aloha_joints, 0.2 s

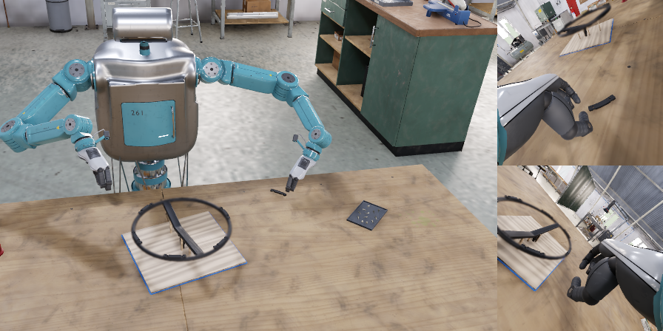R joints 57 48 -45 124 38 -71 40, 549 -169 173, 25 9 -96, 91 33 27, 11, tips 18 28 107, 18 65 108, 6 43 74. L joints 37 80 -45 75 128 -58 -60, 436 486 29, -16 -20 -97, -80 60 1, 12, tips 17 -28 106, 17 -66 108, 6 -44 74. Torso joints 235. Base. Camera 1930 -95 1093, -82 23 -52, 24 97 5
[0.650, 1.388, -0.793, 1.302, 2.231, -1.016, -1.042, 0.12, 0.017, -0.028, 0.106, 0.017, -0.066, 0.108, 0.006, -0.044, 0.074, 0.996, 0.836, -0.788, 2.157, 0.658, -1.235, 0.694, 0.12, 0.018, 0.028, 0.107, 0.018, 0.065, 0.108, 0.006, 0.043, 0.074, 0.235, 0.000, 0.000, 0.000]

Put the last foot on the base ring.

[0.639, 1.396, -0.795, 1.320, 2.237, -0.999, -1.040, 0.12, 0.017, -0.029, 0.106, 0.017, -0.066, 0.108, 0.006, -0.044, 0.075, 0.997, 0.836, -0.788, 2.157, 0.658, -1.236, 0.693, 0.12, 0.018, 0.028, 0.107, 0.018, 0.065, 0.108, 0.006, 0.044, 0.073, 0.235, 0.000, 0.000, 0.000]
